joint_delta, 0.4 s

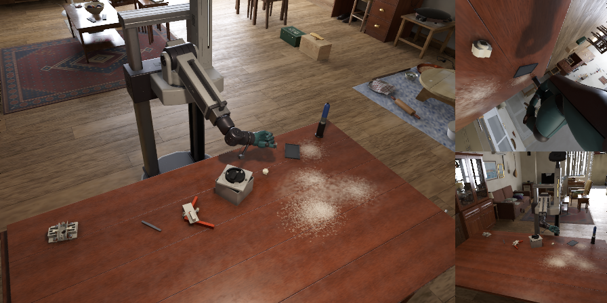R joints -7 67 27 78 -68 140, 584 262 905, 69 72 -4, -64 59 -48, 0, tips 19 41 103, 20 54 103, 6 32 75, -8 29 67, -17 31 60. Torso joints 678. Base. Camera 1515 -552 1919, -65 38 -66, 48 88 3

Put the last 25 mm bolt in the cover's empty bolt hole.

R531494495530471546500t501502499i500499499m500500500r500500499l501500500 B500500500
